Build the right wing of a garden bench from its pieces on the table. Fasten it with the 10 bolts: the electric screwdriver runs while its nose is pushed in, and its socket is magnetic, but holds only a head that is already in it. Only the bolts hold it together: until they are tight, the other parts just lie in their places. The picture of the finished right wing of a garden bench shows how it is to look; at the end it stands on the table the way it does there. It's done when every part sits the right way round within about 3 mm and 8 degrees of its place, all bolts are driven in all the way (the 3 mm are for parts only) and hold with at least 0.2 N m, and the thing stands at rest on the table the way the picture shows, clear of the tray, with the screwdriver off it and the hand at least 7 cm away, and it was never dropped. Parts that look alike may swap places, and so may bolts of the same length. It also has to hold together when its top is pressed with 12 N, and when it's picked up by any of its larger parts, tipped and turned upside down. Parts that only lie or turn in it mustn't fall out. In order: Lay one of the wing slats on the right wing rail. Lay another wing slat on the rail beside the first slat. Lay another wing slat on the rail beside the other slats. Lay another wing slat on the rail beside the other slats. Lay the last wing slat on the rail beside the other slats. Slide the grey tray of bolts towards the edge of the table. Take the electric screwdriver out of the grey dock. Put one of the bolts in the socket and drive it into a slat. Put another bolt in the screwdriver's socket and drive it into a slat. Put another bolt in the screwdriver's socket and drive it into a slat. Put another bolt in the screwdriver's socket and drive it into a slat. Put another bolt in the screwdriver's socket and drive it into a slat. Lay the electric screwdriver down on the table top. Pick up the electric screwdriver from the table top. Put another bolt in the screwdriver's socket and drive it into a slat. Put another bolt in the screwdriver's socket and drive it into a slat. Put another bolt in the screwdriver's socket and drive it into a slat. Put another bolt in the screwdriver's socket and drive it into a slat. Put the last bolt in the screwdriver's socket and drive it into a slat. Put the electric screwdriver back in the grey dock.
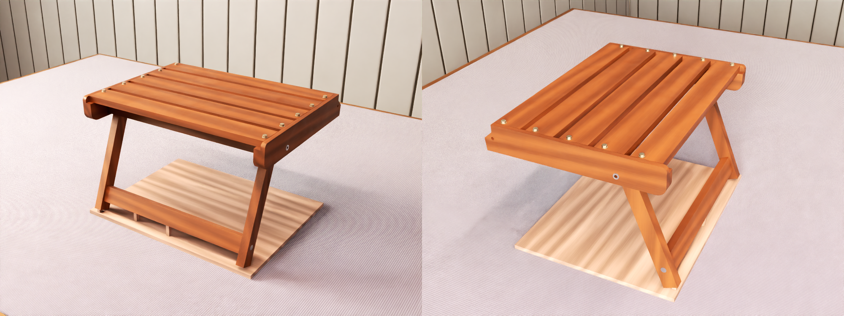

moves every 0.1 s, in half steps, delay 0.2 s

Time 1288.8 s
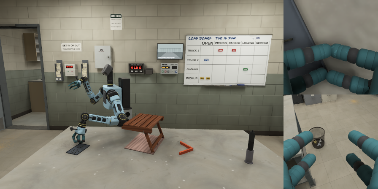C510 R296565729464534413408500539045t518469631i519531631m481531631r481469631e342617791 L371654556474593473428501569000t519506609i519494609m481488611r481502606e454620598

L482506546501496502500
L482506546501496502500
L482506546
L482506546
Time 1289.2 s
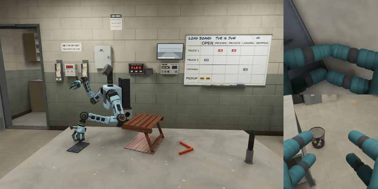C510 R296565729464534413408500539045t518469631i519531631m481531631r481469631e342617791 L368654562475593472427501568000t519506609i519494609m481488611r481502606e453621599

L482506546501496502500
L482506546
L481506547e487508501
L481506547
